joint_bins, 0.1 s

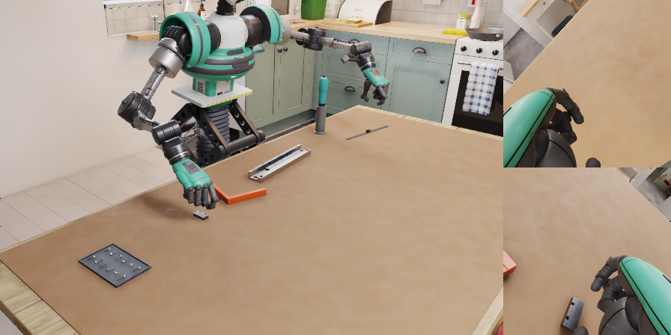R joints 7 46 20 84 57 -64 -20, 482 -544 33, 0 1 -100, 100 0 0, 30, tips 16 16 107, 16 78 108, 6 44 74, -10 40 66, -22 39 59. L joints 38 75 -33 110 69 -57 16, 518 333 142, 0 0 -100, -97 25 0, 29, tips 16 -17 107, 16 -77 108, 7 -44 74, -10 -40 66, -21 -39 60. Torso joints 233. Base. Camera 1334 -1307 658, -60 69 -41, 75 66 1

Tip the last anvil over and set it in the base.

135 127 129 115 140 123 121 79 128 128 128 128 128 128 128 128 128 128 128 128 128 128 128 128 128 128 128 128 128 128 76 128 128 128 128 128 128 128 128 128 128 128 128 128 128 128 128 128 128 128
